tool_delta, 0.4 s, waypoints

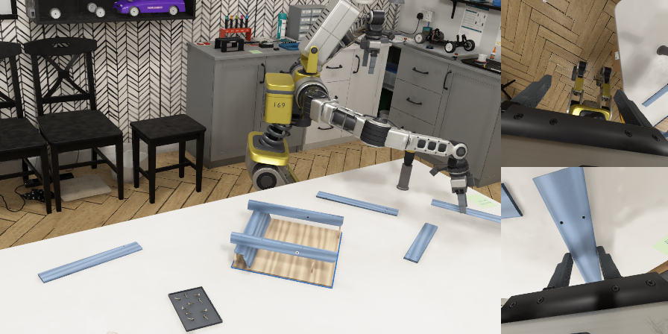R 806 883 1673, 30 94 -17, 41 4 91, 43. L 541 574 2295, 0 100 0, 3 0 -100, 110. Base. Camera 944, 3 42 90, 100 -7 0

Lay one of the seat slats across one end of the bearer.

R586382423537506513490 L500500500
